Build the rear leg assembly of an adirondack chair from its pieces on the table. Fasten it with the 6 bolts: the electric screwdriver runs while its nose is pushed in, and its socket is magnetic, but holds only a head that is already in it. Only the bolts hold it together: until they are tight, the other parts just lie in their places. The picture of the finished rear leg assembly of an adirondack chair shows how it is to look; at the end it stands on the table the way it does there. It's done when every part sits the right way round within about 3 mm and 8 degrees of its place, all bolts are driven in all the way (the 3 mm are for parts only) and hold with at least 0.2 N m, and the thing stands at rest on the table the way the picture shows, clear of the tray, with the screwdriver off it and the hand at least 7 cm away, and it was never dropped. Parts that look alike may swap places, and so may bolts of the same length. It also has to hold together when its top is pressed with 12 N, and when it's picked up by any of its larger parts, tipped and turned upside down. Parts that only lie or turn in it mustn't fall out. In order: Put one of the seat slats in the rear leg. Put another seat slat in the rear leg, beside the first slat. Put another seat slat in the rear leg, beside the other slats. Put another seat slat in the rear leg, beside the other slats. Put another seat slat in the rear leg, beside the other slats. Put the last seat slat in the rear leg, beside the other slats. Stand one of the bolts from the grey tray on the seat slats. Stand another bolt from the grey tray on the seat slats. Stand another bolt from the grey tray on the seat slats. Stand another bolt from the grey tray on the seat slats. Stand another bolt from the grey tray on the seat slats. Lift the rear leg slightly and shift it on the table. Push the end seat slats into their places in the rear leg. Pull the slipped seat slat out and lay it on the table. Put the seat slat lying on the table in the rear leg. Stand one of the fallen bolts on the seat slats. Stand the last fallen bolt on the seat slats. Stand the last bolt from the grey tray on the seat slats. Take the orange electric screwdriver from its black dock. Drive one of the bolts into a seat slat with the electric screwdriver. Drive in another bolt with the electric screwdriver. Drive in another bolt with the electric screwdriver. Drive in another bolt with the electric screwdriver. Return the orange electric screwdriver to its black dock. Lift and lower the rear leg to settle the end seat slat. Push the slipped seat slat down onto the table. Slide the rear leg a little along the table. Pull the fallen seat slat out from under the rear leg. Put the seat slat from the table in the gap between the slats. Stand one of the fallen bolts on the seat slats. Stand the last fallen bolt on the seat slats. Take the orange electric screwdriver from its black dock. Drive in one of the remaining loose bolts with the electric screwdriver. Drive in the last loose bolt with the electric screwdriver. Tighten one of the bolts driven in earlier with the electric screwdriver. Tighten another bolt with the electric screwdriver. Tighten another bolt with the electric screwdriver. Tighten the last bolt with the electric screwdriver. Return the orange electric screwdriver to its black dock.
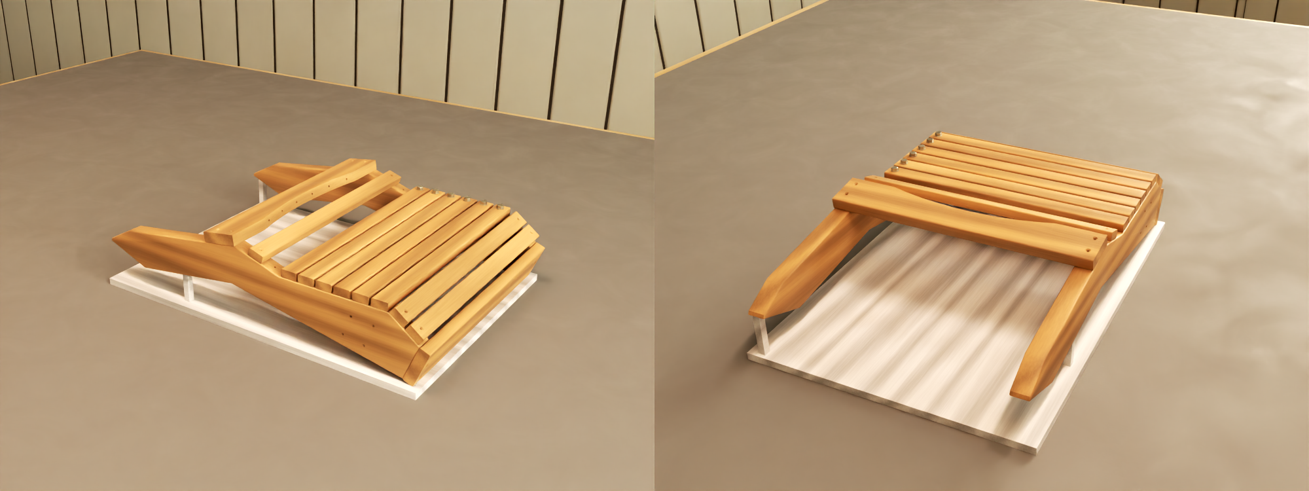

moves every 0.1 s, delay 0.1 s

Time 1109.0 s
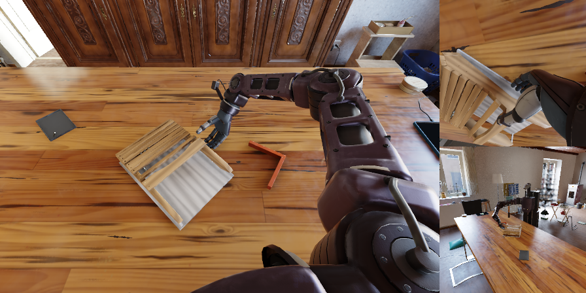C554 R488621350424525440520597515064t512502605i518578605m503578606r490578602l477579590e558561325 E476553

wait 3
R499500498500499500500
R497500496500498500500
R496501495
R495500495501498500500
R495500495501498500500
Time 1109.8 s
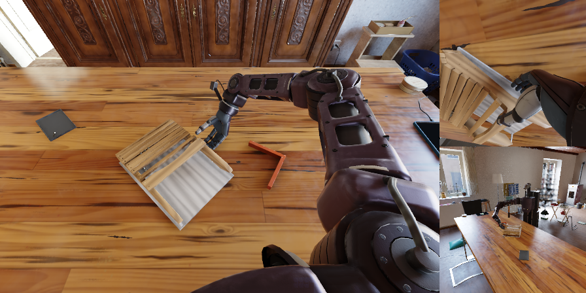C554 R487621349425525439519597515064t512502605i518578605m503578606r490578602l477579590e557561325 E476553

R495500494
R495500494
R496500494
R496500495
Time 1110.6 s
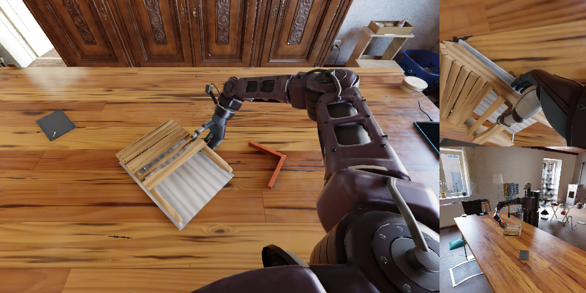C554 R484622345426525437519597516064t512502605i518578605m503578606r490578602l477579590e556561325 E476553

hold
hold
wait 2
Rt500499500i500499500m500499500r500499500l500499500
Rt500503500i500495500m500495500r500496500l500495501
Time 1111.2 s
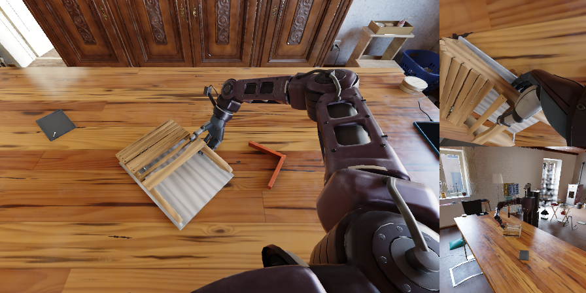C554 R483622344426525438519597516064t512502605i518578605m503578606r490578602l477579590e556562325 E476553

Rl500497501
Ri500495500m500495500r500495500l500495501
Rt500503500i500496500m500496500r500495500
Rt500503500
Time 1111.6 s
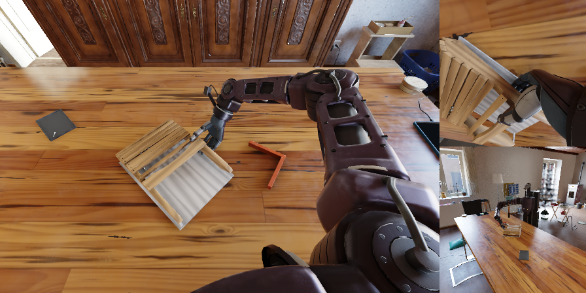C554 R483622344426525438519597516056t512504605i518572605m503572606r490573602l477573592e556562325 E476553

hold
Rt500503500
Rt500501500i500499500m500499500
Rt500505500i500496500m500497500
Rt501509499i500493499m500496499r500497500l500498500
Rm500496499r500493500l500493500
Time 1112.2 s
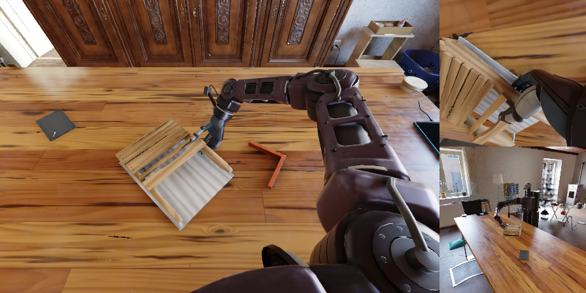C554 R483622344426525438519597516047t512509605i518568605m503569606r490570602l477572592e556562325 E476553

Rt501509499i500493500m500495499r500491500l500491500
Rt500508499i499493500m500494500r500491500l501500500
Ri500493500r500498499l500499500
Rt499506499i500493499m500495500r500498499
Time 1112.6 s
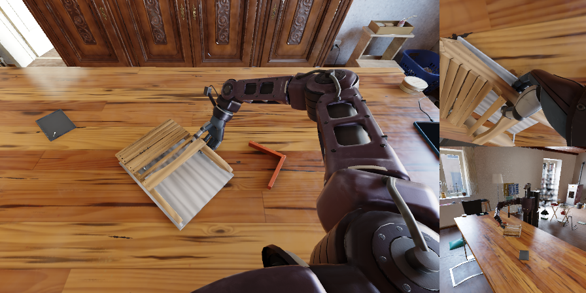C554 R483623344426525438519597516031t514519604i518562605m503563605r490563603l477568592e556562325 E476553

Rt499506499i500493499m500495499r500497499l500501500
Ri500493499r500498500l500499500
Rt499506499i500493499l500499500
Rl500501500
Rl499500500
hold
Rl500501500
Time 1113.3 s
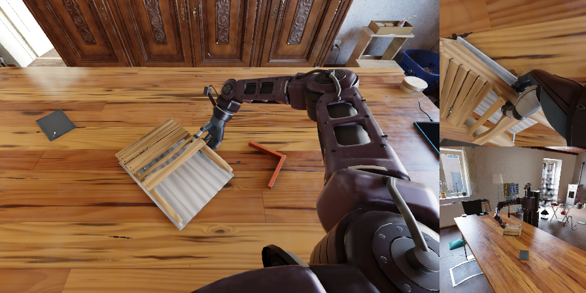C554 R483623344426525437519597516029t514520604i518561605m503561605r490563602l477568592e556561325 E476553

Rt499506499i499493499m500495500l501500500
Rr500498500
Rt500505499i500493499m500495499l501500500
Rt500505499i500493499m500495499
Rt500506499l499500500
Rl499500500
Rr500498500
hold
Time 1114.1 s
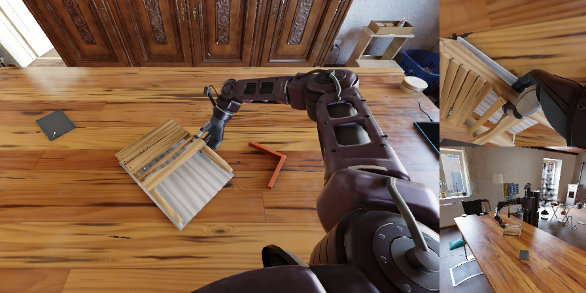C554 R483623344426525438519597517023t514523604i518558606m503559606r490561603l477568592e556562325 E476553

hold
hold
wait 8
Ri500493498m500495498
hold
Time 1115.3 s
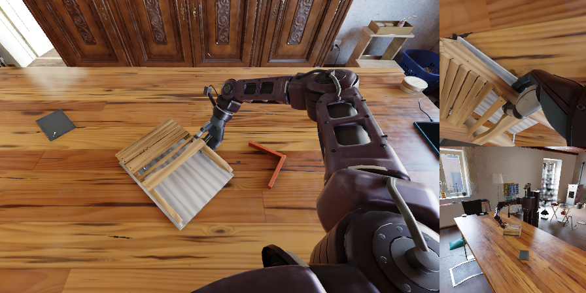C554 R483623344426525438519597517023t514523604i518558606m503559606r490561603l477568592e556562325 E476553

hold
R500497499500500500500i500493499m500496499r500497499
Rt500503499i500493499m500497500
hold
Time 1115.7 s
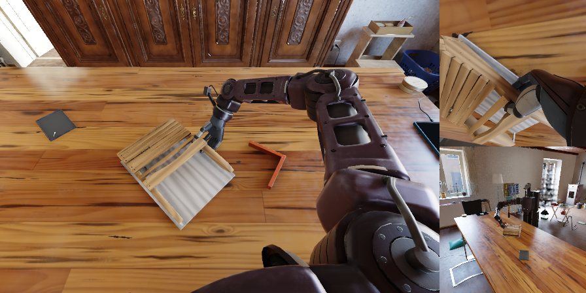C554 R483622344426525437519597516017t514526603i518557605m503555604r490560602l477568592e556561325 E476553

Rt499504499i500492498r500499500
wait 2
Rm500498499
Rr500498500
hold
Rm500498500
